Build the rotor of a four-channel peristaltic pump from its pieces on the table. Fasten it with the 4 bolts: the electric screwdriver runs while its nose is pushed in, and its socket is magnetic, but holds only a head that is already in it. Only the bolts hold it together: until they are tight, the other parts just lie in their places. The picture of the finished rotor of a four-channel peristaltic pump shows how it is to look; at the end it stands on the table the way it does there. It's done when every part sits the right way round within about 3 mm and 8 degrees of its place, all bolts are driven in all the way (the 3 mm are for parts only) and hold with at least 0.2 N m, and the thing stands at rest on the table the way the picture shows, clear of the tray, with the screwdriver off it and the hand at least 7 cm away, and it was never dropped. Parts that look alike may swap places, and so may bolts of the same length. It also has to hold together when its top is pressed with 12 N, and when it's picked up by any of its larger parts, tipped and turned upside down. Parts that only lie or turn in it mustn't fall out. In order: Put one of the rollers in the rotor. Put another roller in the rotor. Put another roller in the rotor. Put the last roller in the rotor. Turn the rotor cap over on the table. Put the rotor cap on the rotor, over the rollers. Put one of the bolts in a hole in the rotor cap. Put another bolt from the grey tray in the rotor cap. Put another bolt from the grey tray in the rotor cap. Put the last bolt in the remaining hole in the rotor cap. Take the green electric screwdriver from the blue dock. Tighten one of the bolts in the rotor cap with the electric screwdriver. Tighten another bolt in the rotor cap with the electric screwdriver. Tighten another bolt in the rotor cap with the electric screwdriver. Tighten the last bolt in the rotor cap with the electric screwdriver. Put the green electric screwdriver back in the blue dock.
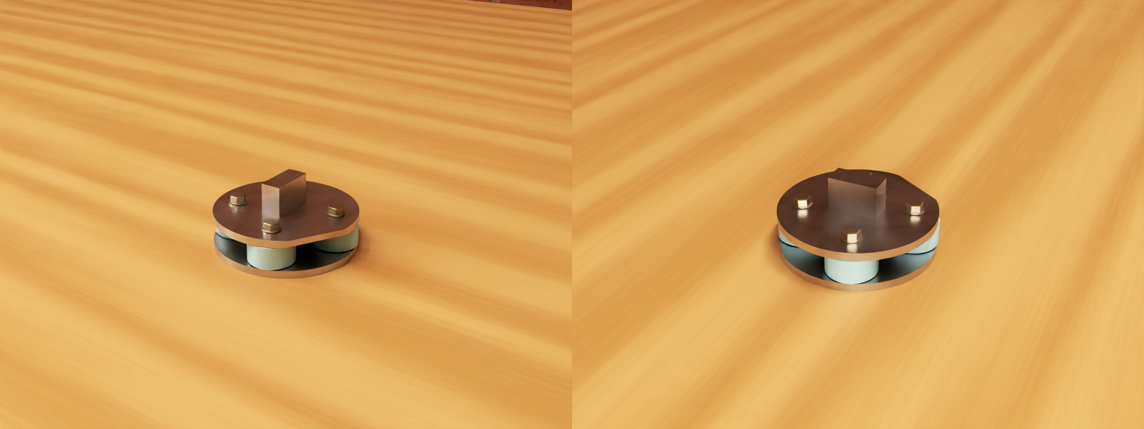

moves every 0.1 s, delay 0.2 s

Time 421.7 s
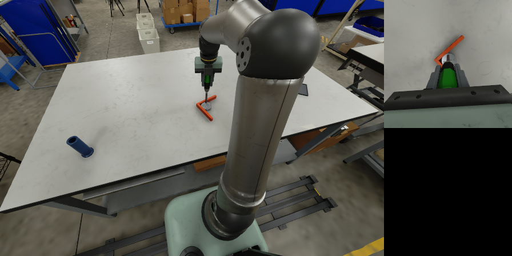C553 R519604396503600508600498496028e531522304

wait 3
R499502501
R499501501
hold
hold
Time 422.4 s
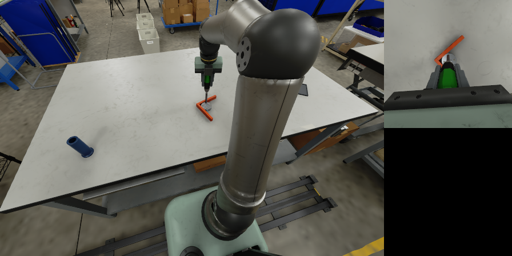C553 R519604396503600508600498496028e531522304

hold
hold
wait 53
R501502501499500503500
R503501501499501504500
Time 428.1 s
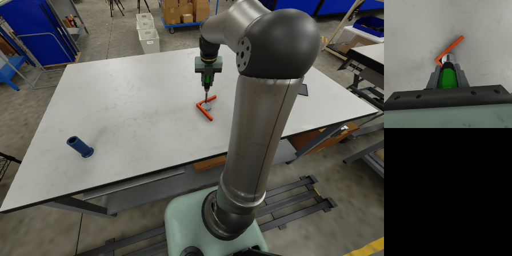C553 R519604396502600508600498496028e531522304

R503502495505501504500
R501502487514500503500
R499502481519500502500
R499504481519500501500
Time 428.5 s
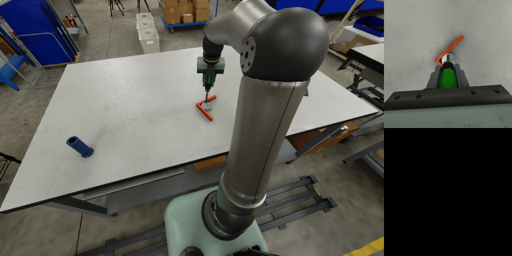C553 R520604395498599513600503495028e532522302

R500505482518499502500
R500506483518499502500
R499500488511500501500
R499492496501500501500
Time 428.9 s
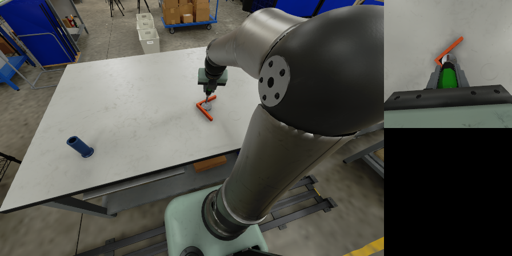C553 R520605387497591542600505496028e531516280

R500487508491500500500
R500483517485500499500
R500485523482500499500
R501487524481500499500
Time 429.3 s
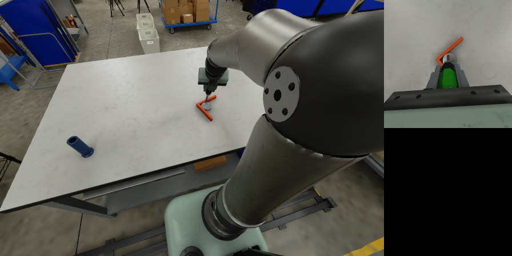C553 R520601387497592540600505496028e531516275

R501492525482500499500
R502497523484500499500
R501499515490500499500
R500500506496500500500
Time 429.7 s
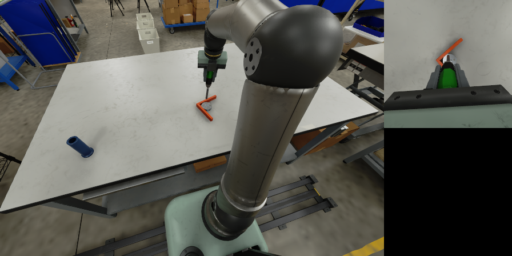C553 R520597397498599513600503495028e532520297

hold
hold
hold
hold
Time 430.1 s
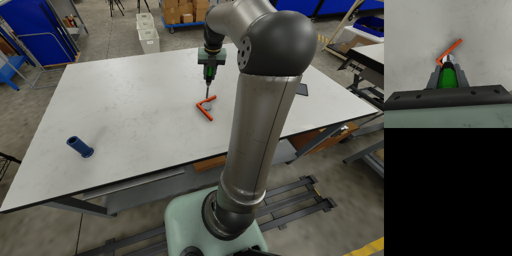C553 R521597400498600506600502495028e532523306

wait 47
R495498496
R483496489
R471494482
R462493479
R458492477
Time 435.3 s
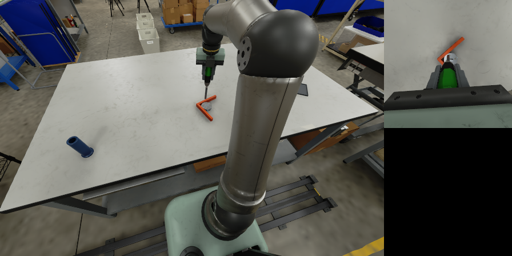C553 R517597397498600506600502495028e531522304

R457492476
R457493475
R456492475
R456491475
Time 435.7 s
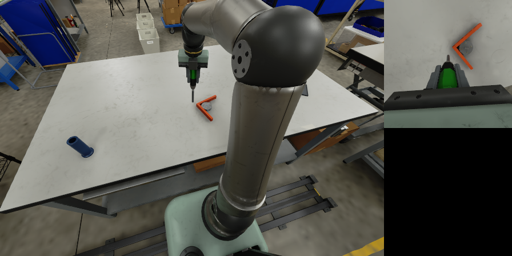C553 R500594387498600506600502495028e527520297

R456491475
R456491475500500500500
R457492475
R458492475
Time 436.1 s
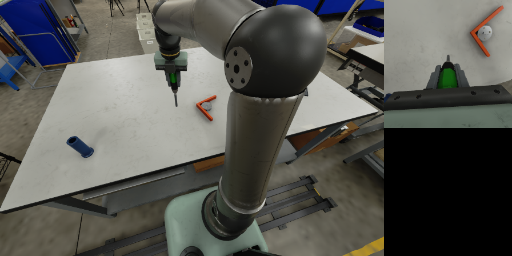C553 R480590376498600506600502495028e524519292

R458492475
R458492475
R457493474
R456493474
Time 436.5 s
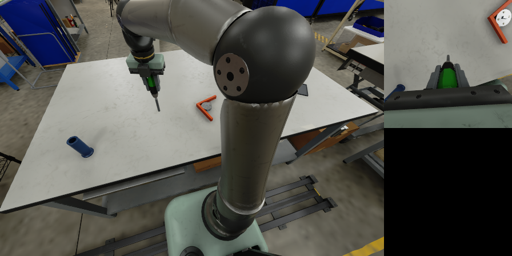C553 R461587365498600506600502495028e520519291

R455492475
R456491475
R457490475
R457491476
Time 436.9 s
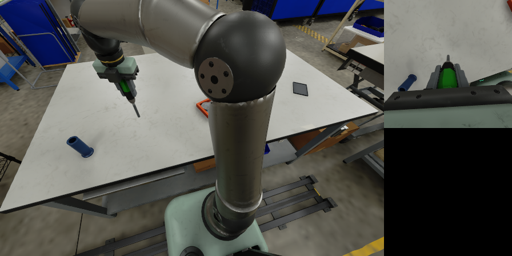C553 R442584353498600506600502495028e514521293

R457492476
R457492475
R458492476
R458494476e470515508
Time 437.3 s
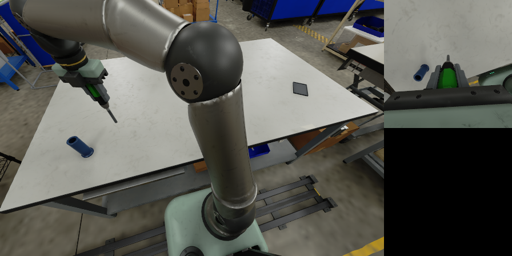C553 R423580342498600506600502495028e504524297

R460495477
R463496480
R466497481
R471500484
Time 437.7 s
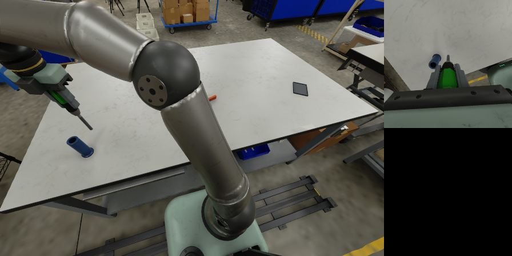C553 R404577332498600506600502495028e491531300

R478505487
R485512492
R493520496
R498527498
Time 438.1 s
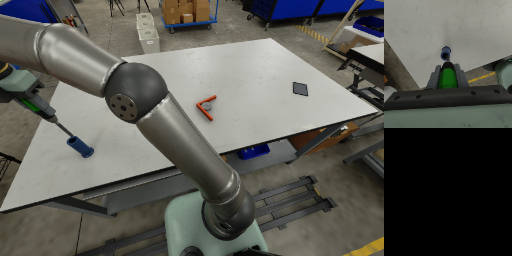C553 R392578324498600506600502495028e479538299

R500532499
R499535500
R499535501
R500531501
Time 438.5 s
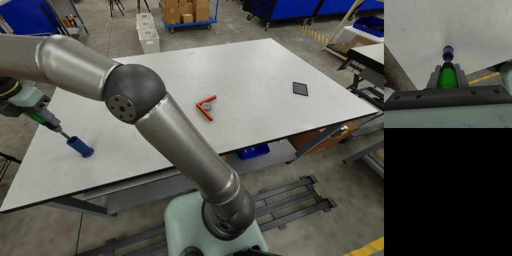C553 R389589323498600506600503495028e479538300

R501523500
R501516500e501501505
R501509500
R500505500
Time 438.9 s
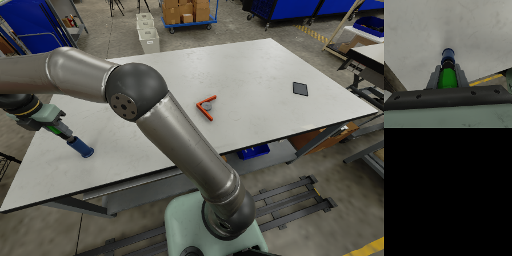C553 R389603323498600506600503495028e479538301

hold
hold
hold
hold
